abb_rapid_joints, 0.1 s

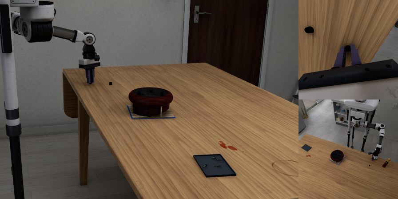R joints -106 89 105 105 92 74 61, 530 380 785, 3 -4 -100, -87 -50 -1, 15. Torso joints 634. Base. Camera 101 -1758 1347, 32 90 -29, 94 -33 3
MoveAbsJ [-105.8,89.3,105.2,105.3,92.1,73.8,60.5], vmax, fine, tool0;
g_MoveTo 15.1;
Set_torso [634.3];
Set_base [0.0,0.0,0.0];

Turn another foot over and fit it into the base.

MoveAbsJ [-101.8,92.8,108.1,108.2,98.5,75.9,52.0], vmax, fine, tool0;
g_MoveTo 9.6;
Set_base [0.1,-0.2,0.0];
